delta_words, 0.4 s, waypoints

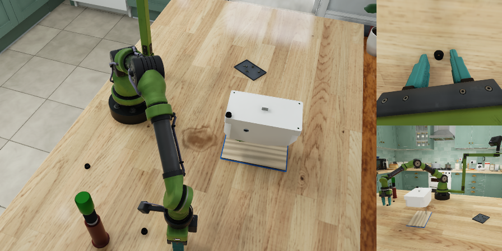R -22 885 394, 0 100 1, 8 -1 100, 40. Camera 904, 0 74 67, 100 0 0

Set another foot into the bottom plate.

R down 8 away 1 tipaway 0 close 27
